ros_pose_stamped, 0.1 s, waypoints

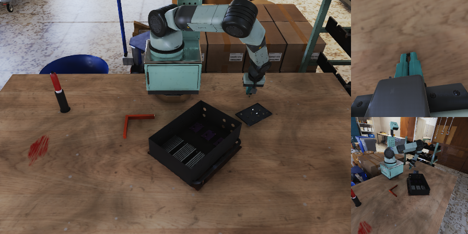R 32 382 24, -33 1 -94, 4 100 0, 6. Camera 1176 1 897, -74 1 -67, 1 100 0
pose: {position: {x: 0.0323, y: 0.3824, z: 0.0238}, orientation: {x: -0.021, y: -0.986, z: -0.002, w: 0.167}}
gripper: {position: 0.0061}

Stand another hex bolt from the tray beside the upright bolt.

pose: {position: {x: 0.0323, y: 0.3824, z: 0.0223}, orientation: {x: -0.021, y: -0.986, z: -0.002, w: 0.167}}
gripper: {position: 0.0038}
